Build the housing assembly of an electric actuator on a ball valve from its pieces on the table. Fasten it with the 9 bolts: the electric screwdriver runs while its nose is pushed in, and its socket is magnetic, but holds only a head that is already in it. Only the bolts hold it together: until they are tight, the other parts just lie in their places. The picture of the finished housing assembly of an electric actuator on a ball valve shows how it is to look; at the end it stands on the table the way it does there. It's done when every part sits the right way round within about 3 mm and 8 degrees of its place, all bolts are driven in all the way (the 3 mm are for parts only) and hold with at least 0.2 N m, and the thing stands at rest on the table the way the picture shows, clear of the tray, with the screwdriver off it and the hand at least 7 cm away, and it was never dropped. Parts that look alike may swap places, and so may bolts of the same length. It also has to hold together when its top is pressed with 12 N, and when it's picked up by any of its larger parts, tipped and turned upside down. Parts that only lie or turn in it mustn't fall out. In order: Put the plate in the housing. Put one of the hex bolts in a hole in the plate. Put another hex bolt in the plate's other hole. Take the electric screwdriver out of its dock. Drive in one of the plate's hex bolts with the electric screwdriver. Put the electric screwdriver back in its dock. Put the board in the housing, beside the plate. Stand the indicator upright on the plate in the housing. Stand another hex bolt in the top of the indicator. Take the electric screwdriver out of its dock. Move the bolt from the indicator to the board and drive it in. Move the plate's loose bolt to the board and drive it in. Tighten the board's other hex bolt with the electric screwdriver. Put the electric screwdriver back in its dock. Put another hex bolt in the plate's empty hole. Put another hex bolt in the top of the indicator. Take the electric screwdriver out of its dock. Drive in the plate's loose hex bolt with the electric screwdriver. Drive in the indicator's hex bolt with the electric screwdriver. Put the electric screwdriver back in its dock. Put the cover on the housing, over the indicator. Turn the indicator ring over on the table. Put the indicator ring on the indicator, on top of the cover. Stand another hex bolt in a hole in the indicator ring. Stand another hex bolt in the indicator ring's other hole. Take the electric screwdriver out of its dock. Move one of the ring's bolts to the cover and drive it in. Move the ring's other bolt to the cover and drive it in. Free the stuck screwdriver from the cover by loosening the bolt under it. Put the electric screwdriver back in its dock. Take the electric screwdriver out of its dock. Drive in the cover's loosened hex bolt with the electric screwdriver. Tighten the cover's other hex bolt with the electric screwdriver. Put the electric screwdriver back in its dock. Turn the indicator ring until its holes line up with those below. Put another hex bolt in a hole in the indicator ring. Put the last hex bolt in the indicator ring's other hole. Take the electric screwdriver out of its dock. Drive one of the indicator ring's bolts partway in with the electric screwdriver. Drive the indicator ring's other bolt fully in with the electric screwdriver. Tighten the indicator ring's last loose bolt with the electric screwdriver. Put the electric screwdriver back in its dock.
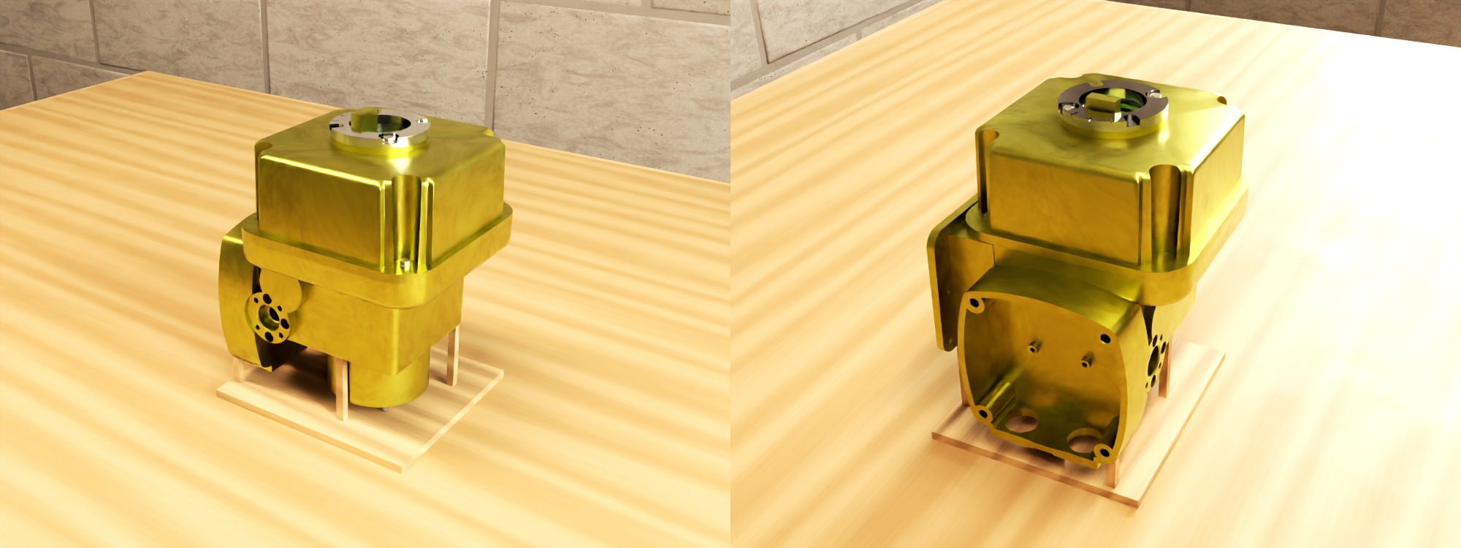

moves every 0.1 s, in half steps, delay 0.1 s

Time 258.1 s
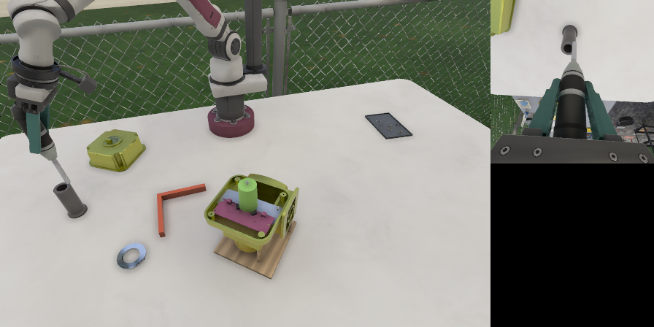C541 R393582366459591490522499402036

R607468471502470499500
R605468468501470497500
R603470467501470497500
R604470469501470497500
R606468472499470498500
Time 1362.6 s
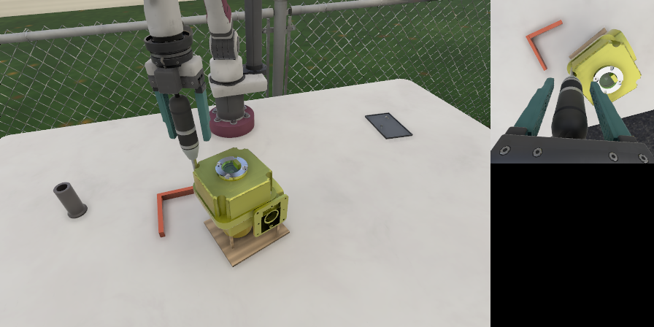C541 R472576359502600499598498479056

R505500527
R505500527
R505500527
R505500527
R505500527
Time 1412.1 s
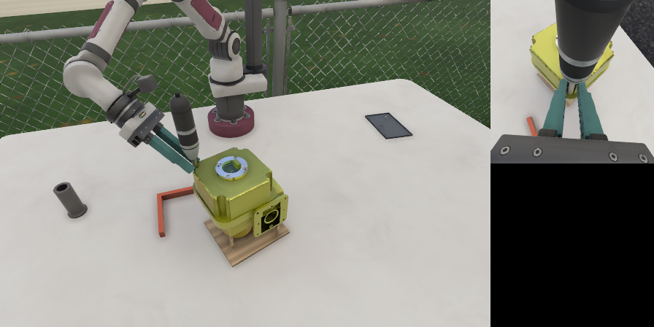C541 R471592356568569477468500405015

R500500500500522500500
R501500502
hold
hold
hold
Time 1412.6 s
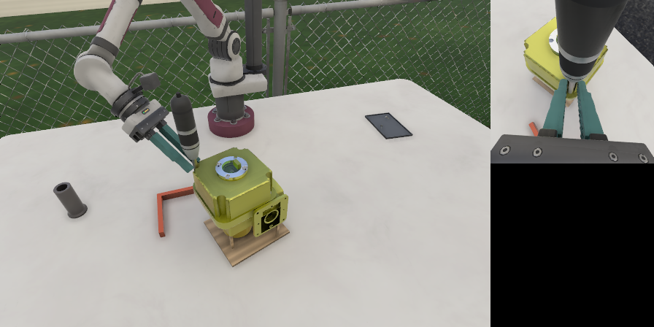C541 R471592356566569470459500409015

hold
hold
R500500500500500500485
hold
hold
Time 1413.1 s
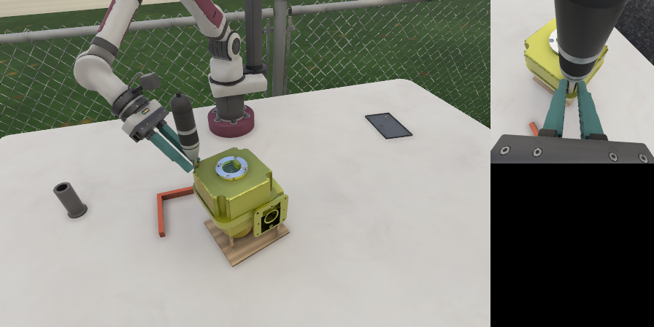C541 R471592356566569470459500409015

hold
hold
hold
hold
R502500499
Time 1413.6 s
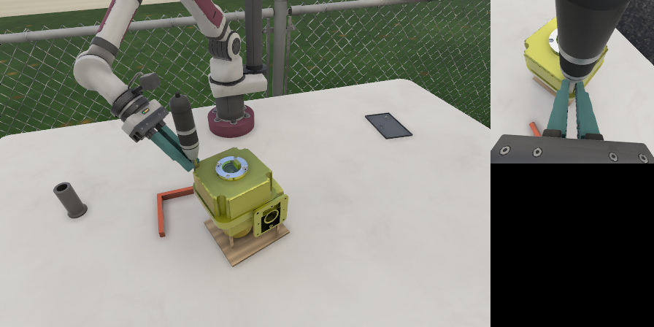C541 R471592356566569470459500409009

hold
hold
hold
hold
R502500499500488500500
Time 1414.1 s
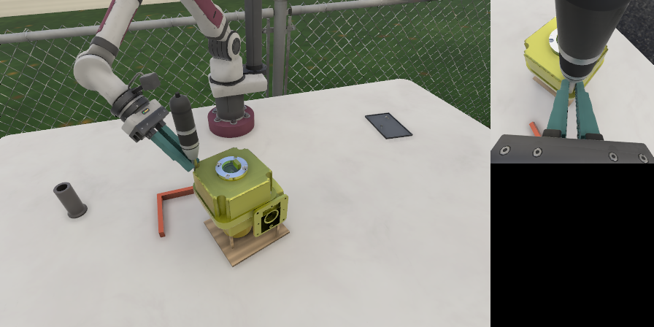C541 R471592356565570470459500409009

R502500499500468500500
R501500497499450498500
R501500497499444498500
R503502496499454498500
R504502498497478499500
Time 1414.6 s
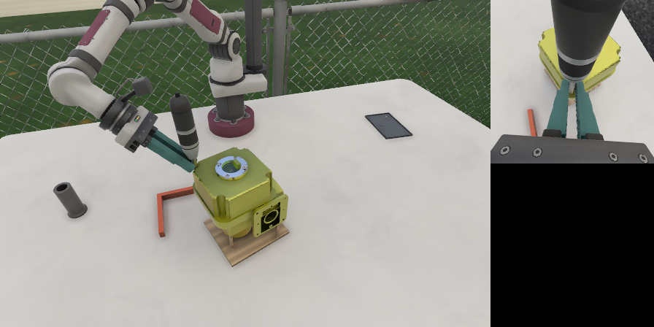C541 R471592356572570498497501400009

R504502498497494499500
hold
hold
R504502498500500500515
R504502498500500500506
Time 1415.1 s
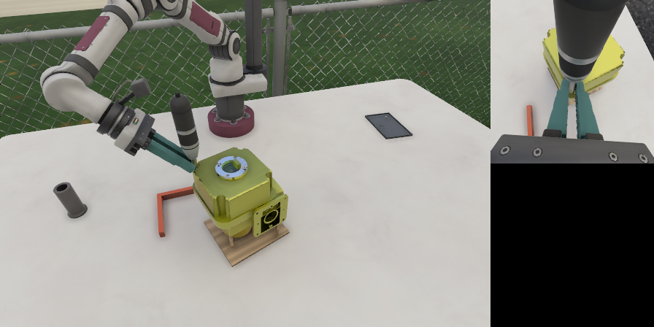C541 R471592356572570499499500400009

hold
hold
hold
hold
hold
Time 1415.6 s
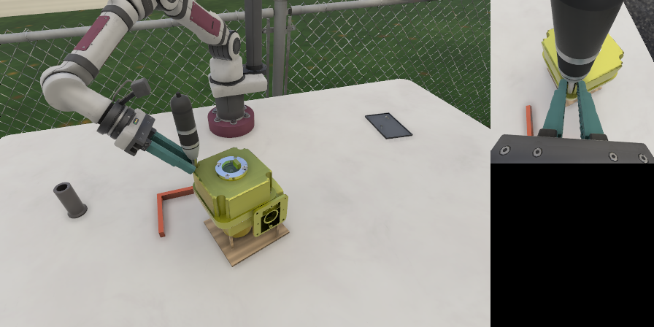C541 R471592355572570499499499400015

hold
hold
hold
hold
hold
